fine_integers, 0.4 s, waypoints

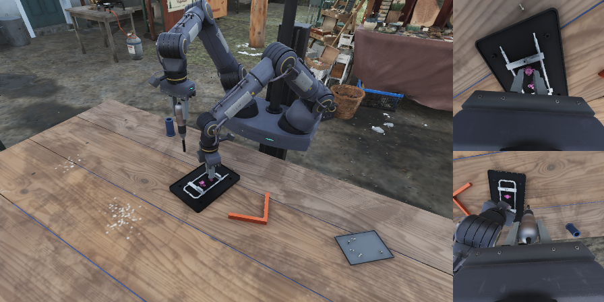R 524 -172 1040, 0 1 -100, -4 -100 0, 34. L 517 -60 804, 0 0 -100, 61 79 0, 20. Base. Camera 1104 316 1474, -69 -36 -63, -48 88 2
52426,-17162,104041,-31359,636,68,3447,51679,-6025,80409,-10134,-29717,-29,2029,0,0,0

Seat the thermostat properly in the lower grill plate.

52412,-17150,104143,-31374,636,64,0,51715,-6016,79150,-10131,-29728,-24,2029,2,18,1
